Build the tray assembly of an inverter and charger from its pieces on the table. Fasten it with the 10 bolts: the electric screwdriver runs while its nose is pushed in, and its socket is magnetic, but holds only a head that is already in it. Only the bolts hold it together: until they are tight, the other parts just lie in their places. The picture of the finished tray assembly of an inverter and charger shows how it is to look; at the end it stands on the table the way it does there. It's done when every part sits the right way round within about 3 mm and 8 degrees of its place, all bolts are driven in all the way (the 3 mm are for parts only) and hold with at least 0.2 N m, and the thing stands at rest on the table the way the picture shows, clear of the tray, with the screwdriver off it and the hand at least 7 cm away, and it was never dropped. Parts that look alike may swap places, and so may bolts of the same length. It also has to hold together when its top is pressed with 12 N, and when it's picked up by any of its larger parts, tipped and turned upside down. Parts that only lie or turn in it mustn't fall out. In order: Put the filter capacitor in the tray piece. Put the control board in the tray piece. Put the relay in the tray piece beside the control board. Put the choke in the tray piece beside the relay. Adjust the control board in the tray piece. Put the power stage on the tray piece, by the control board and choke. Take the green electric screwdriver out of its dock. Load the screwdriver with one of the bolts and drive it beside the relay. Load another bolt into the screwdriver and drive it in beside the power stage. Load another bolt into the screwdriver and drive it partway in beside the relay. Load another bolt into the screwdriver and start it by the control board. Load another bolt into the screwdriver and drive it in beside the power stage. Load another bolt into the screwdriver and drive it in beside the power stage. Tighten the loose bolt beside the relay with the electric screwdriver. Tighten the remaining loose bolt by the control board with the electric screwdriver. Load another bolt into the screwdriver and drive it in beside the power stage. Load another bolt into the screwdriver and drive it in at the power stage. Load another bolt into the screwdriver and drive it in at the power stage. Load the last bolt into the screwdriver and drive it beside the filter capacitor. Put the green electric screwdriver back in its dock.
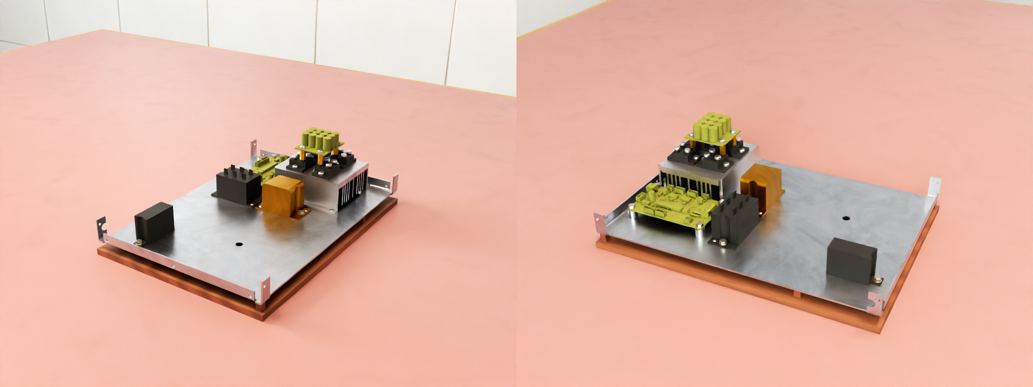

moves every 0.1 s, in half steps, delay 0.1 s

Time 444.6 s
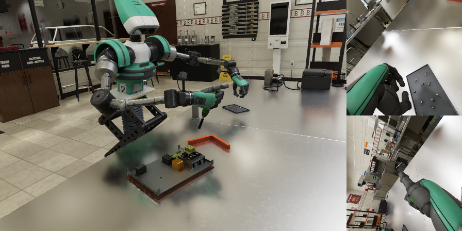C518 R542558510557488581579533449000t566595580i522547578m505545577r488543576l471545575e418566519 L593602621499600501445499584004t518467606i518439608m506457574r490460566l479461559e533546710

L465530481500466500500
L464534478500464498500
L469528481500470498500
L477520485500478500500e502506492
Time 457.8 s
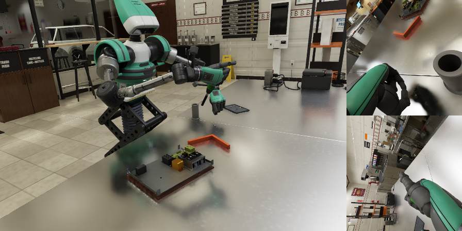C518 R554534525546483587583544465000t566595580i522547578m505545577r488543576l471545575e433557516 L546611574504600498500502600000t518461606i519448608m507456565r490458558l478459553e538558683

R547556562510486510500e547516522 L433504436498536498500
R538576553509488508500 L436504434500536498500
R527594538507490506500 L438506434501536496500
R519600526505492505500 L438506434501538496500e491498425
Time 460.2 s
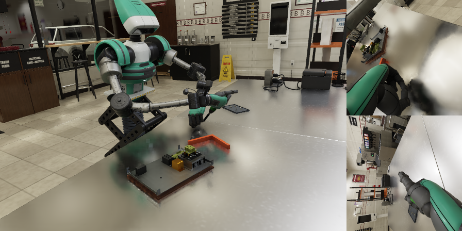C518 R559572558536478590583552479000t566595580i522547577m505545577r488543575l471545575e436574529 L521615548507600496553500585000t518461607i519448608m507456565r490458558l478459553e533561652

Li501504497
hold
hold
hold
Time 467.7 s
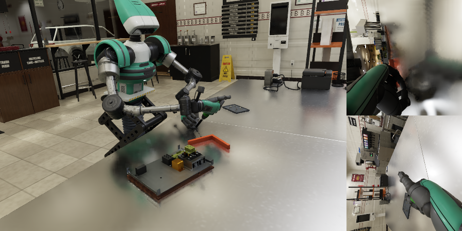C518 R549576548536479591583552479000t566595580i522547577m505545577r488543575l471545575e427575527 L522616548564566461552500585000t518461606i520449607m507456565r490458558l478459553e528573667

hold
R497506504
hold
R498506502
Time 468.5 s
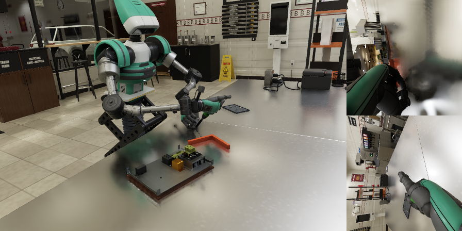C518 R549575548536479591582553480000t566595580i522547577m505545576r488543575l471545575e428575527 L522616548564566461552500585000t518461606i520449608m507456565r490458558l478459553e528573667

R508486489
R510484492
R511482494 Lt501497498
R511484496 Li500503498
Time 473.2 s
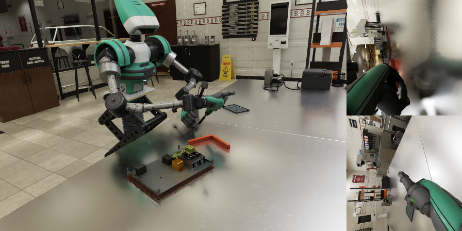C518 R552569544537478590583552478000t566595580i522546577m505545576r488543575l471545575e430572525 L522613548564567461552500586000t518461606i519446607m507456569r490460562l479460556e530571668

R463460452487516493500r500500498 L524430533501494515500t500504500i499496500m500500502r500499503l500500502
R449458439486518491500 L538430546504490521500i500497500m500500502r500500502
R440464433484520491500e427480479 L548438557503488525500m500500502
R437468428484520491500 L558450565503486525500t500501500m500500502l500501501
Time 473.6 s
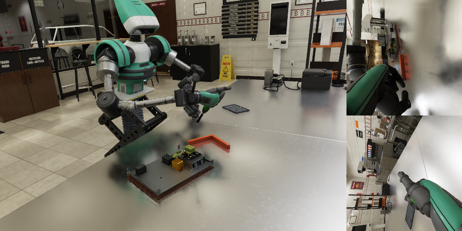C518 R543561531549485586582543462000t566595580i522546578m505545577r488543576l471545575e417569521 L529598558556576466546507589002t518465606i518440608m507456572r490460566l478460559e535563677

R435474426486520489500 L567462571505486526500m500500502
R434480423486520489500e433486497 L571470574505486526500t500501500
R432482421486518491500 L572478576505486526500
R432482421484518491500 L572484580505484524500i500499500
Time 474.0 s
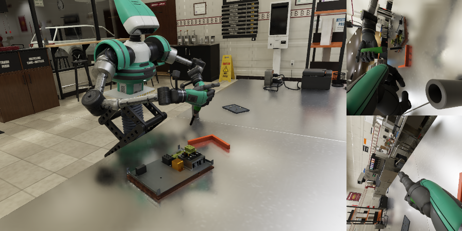C518 R530556514560490579578532446000t566595580i522546578m505545577r488543575l471545575e403565519 L542592573544585473535512593003t517466606i518440608m507456574r490460566l478461559e538554692

R432486423484518489500 L570488579507484524500
R432490423486520489500e450498514 L568492575507484524500t500501500
R432492421486520489500 L571498574507484524500
R434492421486520491500 L573504574507484524500i499499500
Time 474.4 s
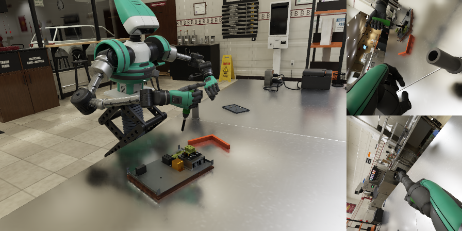C518 R517554497570493571571519432000t566595580i522546578m505545577r488543575l471545575e393565522 L556591590532593481522512597004t517467606i518439608m507456574r490460566l478461559e536546705

R434492423486520491500 L570510575508484522500
R433494425484522489500e477518524 L568516577510484522500
R432496425482522488500 L566520577510484522500
R433500429482522488500 L565526574510484522500t500501501e494486517
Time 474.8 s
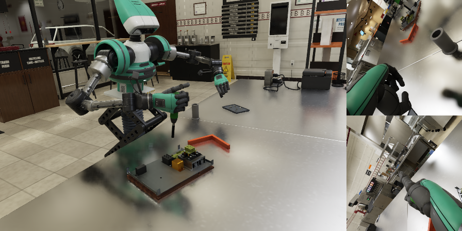C518 R503553481580495560560506421000t566595580i522546578m505545577r488543575l471545575e387568526 L569594606518598489509509599005t517467606i518438608m507456574r490460566l478461559e533543712

R441504439484522489500 L561538570512482521500
R452508454486520489500 L553546560513484519500t500501500
R468504469489514492500e502520519 L541552547509486516500
R479504482493508494500 L528550534507488514500
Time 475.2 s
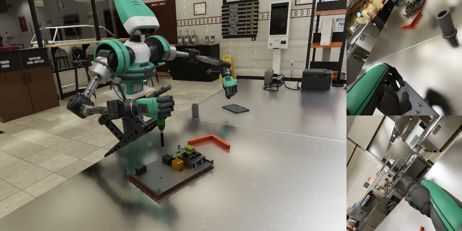C518 R494554470586494550550494413000t566595580i522546578m505545577r488543575l471545575e387574531 L579602618505600497498503600006t517468606i518438608m507456574r490460566l478461559e533543713

L516538520507492507500
R498500500500502500500 L506522509504496503500
L501510504
hold
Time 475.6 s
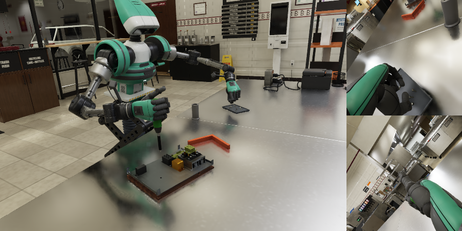C518 R493554469588493548547492412000t566595580i522546577m505545577r488543575l471545575e387574532 L582609622500600500493500600006t517468606i518438608m507456574r490460566l478461559e533544711

L500500500500500500500
hold
L500498500
hold
hold
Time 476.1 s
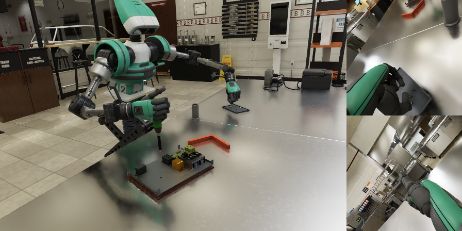C518 R493554469588493548547492412000t566595580i522546577m505545577r488543575l471545575e387574532 L582609622500600500493500600006t517468606i518438608m507456574r490460566l478461559e533545711

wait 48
R500500502
R502502502
R505506505
R507506506
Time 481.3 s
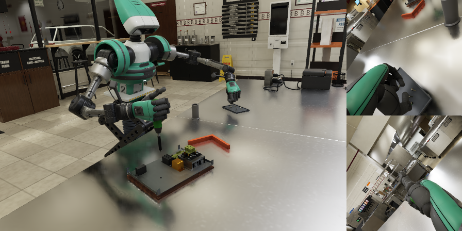C518 R493555469588493548547492412000t566595580i522546577m505545577r488543575l471545575e387575532 L582609622500600500493500600006t517468606i518438608m507456574r490460566l478461559e533545711

R507508507
R505506507500500502500
R505508505
R505506505
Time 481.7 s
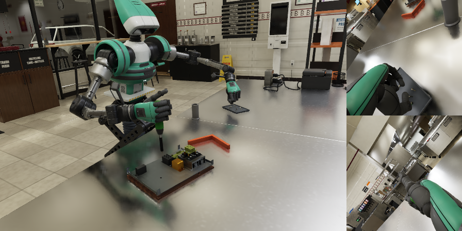C518 R495557470588493548547492412000t566595580i522546577m505545577r488543575l471545575e388576533 L582609622500600500493500600006t517468606i518438608m507456574r490460566l478461559e533545711

R505508505498500502500
R505508505
R503508505500500502500
R502508502
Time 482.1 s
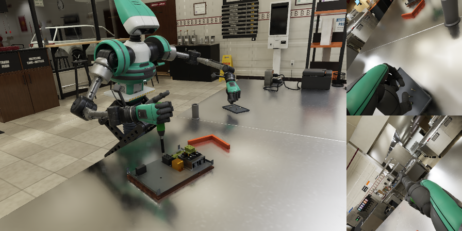C518 R496559471588494548547492412000t566595580i522546577m505545577r488543575l471545575e388577534 L582609622500600500493500600006t517468606i518438608m507456574r490460566l478461559e533545711

R500510502
R498510502
R498510502
R500510498
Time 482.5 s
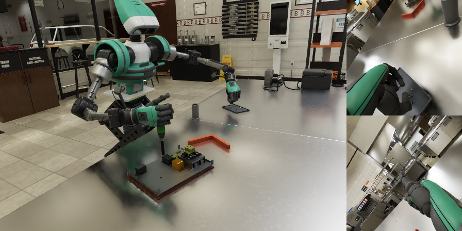C518 R495561471588494548547492412000t566595580i522546577m505545577r488543575l471545575e389578535 L582609622500600500493500600006t517468606i518438608m507456574r490460566l478461559e533545711

R503510496
R503508496
R502508498
R500506500
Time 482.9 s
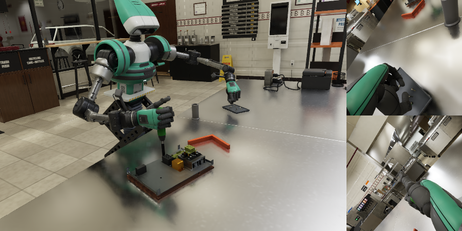C518 R496564471588494548547492412000t566595580i522546577m505545577r488543575l471545575e390579535 L582609622500600500493500600006t517468606i518438608m507456574r490460566l478461559e533545711

R500504500
R498502500
R500502500
R500502500
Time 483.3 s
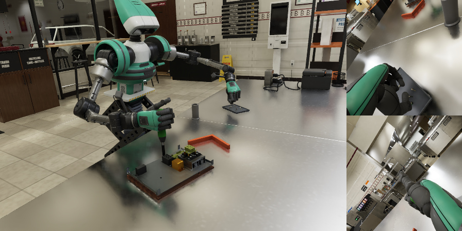C518 R496565471588494548547492412000t566595580i522546577m505545577r488543575l471545575e391579535 L582609622500600500493500600006t517468606i518438608m507456574r490460566l478461559e533545711

R500502502
R500502502
hold
R500502500
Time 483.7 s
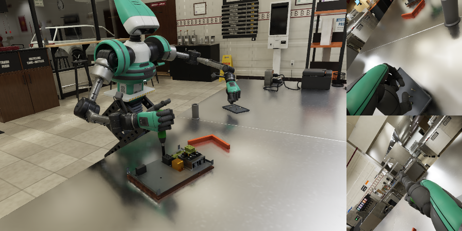C518 R496566471588494548547492412000t566595580i522546577m505545577r488543575l471545575e391579535 L582609622500600500493500600006t517468606i518438608m507456574r490460566l478461559e533545711

Re496496497
R500502502
R498502502
hold
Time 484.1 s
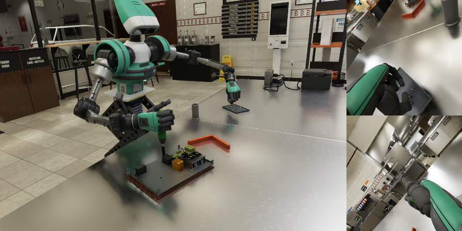C518 R496566471588494548547492412000t566595580i522546577m505545577r488543576l471545575e391579535 L582609622500600500493500600006t517468606i518438608m507456574r490460566l478461559e533545711

R500498500
hold
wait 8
R502500500
R504502501
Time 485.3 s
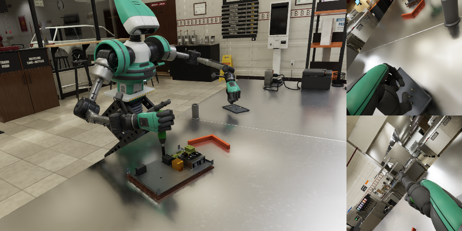C518 R496566471588494548547492412000t566595580i522546577m505545577r488543575l471545575e391579535 L582609622500600500493500600006t517468606i518438608m507456574r490460566l478461559e533545711

hold
R498502502
R496502501
R496502499
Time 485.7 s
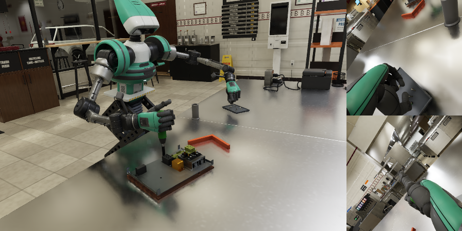C518 R496566471588495548547492412000t566595580i522546577m505545577r488543575l471545575e391579535 L582609622500600500493500600006t517468606i518438608m507456574r490460566l478461559e533545711

hold
R500502500
hold
R500502502
R500502502
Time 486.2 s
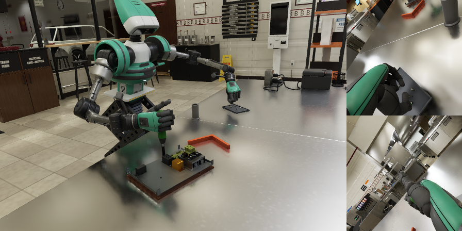C518 R496566471588495548547492412000t566595580i522546577m505545577r488543576l471545575e391579535 L582609622500600500493500600006t517468606i518438608m507456574r490460566l478461559e533545711

R500504500
R502506498
R502510500
R502514502
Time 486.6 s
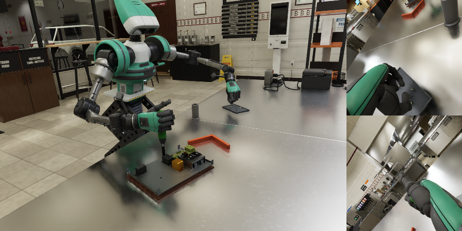C518 R496567471588495548547492412000t566595580i522546578m505545577r488543575l471545575e391579535 L582609622500600500493500600006t517468606i518438608m507456574r490460566l478461559e533545711

R502516502
R502514500
R502514500
hold
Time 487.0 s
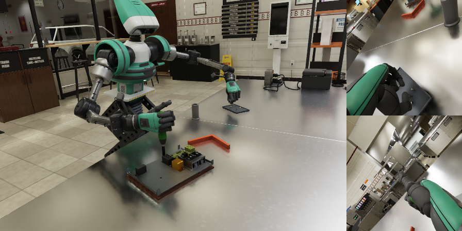C518 R497568472588496548547491412000t567594580i522546578m505545577r488543575l471545575e391580536 L582609623500600500493500600006t517468606i518438608m507456574r490460566l478461559e533545711

hold
hold
R500514498
hold
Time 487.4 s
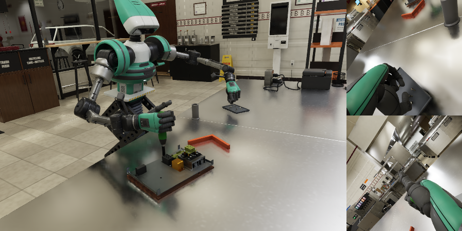C518 R497568472588496548547491412000t567594580i522546577m505545577r488543576l471545575e391579536 L582609623500600500493500600006t517468606i518438608m507456574r490460566l478461559e533545711

hold
hold
R498514498
hold
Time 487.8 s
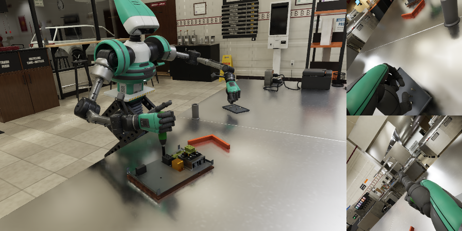C518 R497568472588496548547491412000t567594580i522546577m505545577r488543576l471545575e391579536 L582609623500600500493500600006t517468606i518438608m507456574r490460566l478461559e533545711

hold
hold
R500514500
hold
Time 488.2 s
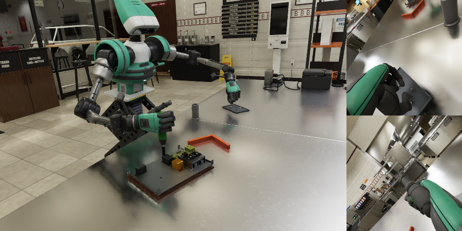C518 R496568472588496548547491412000t567594580i522546577m505545577r488543576l471545575e391580536 L582609623500600500493500600006t517468606i518438608m507456574r490460566l478461559e533545711

hold
hold
hold
R500514498
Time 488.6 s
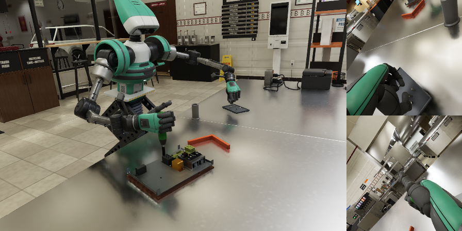C518 R496568472588496548547491412000t567594580i522546577m505545577r488543576l471545575e391580536 L582609623500600500493500600006t517468606i518438608m507456574r490460566l478461559e533545711

hold
hold
hold
R500514498
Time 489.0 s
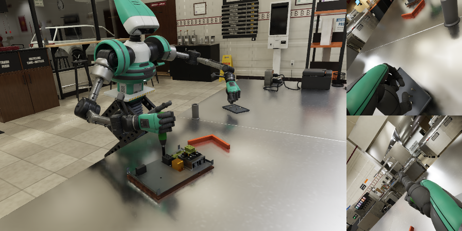C518 R497568472588496548547491412000t567594580i522546577m505545577r488543576l471545575e391580536 L582609623500600500493500600006t517468606i518438608m507456574r490460566l478461559e533545711

hold
R500514500
hold
hold
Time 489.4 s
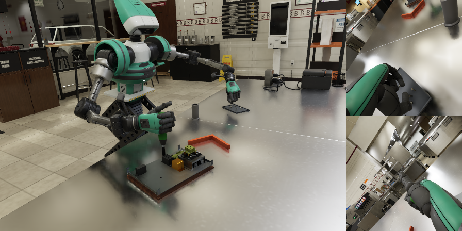C518 R497568472588497548547491412000t567594580i522546577m505545577r488543576l471545575e391580536 L582609623500600500493500600006t517468606i518438608m507456574r490460566l478461559e533545711

R500514498
hold
hold
hold
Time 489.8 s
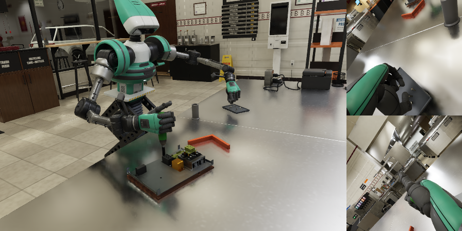C518 R497568472588496548548491413000t567594580i522546577m505544576r488542575l471544575e391580536 L582609623500600500493500600006t517468606i518438608m507456574r490460566l478461559e533545711

hold
Rr500500497
hold
hold
